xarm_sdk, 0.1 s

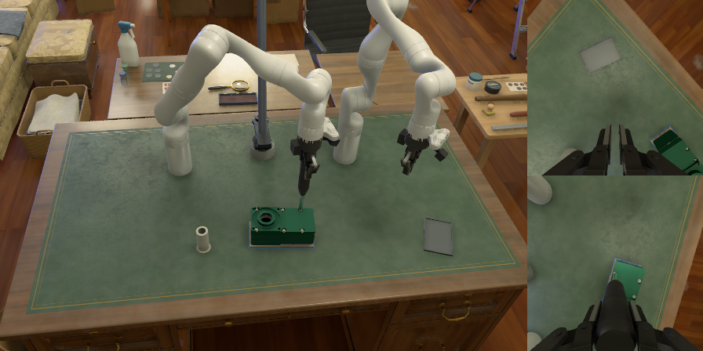R 393 85 282, 0 0 -100, 98 17 0, 36. L 426 405 291, 0 0 -100, 71 -71 0, 10. Camera 1457 -208 1349, -70 10 -71, 12 99 2
right.set_servo_cartesian([392.9, 84.5, 281.6, -179.9, 0.0, 100.0])
right.set_gripper_position(354)
left.set_servo_cartesian([426.1, 404.8, 290.8, 179.8, -0.2, 45.0])
left.set_gripper_position(100)

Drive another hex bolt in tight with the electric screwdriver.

right.set_servo_cartesian([393.2, 83.5, 276.6, -179.9, -0.1, 100.0])
right.set_gripper_position(0)
